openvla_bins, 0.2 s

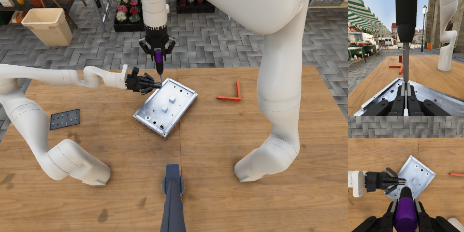R -61 -236 676, -1 49 87, 100 -2 2, 31. L -84 -151 835, 99 11 7, -6 87 -49, 2. Camera 808, 0 -49 -87

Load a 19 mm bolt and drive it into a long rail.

128 128 128 128 128 128 1 129 129 132 128 128 128 0
